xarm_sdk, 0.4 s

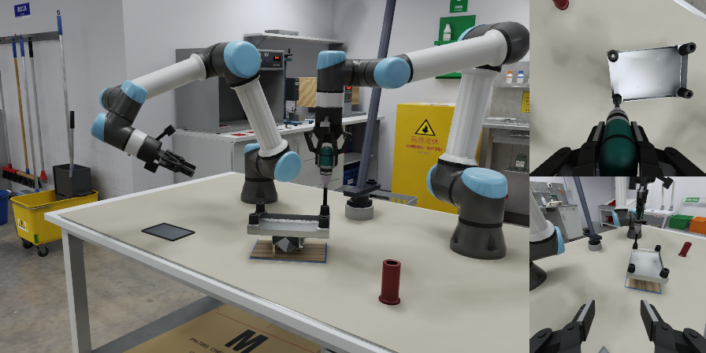R 536 -289 218, -63 63 -46, 71 71 0, 61. L 322 63 262, 0 -2 -100, 45 -89 1, 35. Camera 1437 778 503, -74 -63 -22, -65 76 0
right.set_servo_cartesian([536.2, -289.0, 217.9, -179.8, -62.3, 134.9])
right.set_gripper_position(604)
left.set_servo_cartesian([321.8, 62.6, 261.6, 179.2, 0.3, 26.6])
left.set_gripper_position(351)

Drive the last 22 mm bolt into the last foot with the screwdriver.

right.set_servo_cartesian([536.3, -289.0, 217.9, -179.9, -62.3, 134.9])
left.set_servo_cartesian([321.2, 63.3, 257.7, 179.4, 0.0, 26.6])
left.set_gripper_position(251)
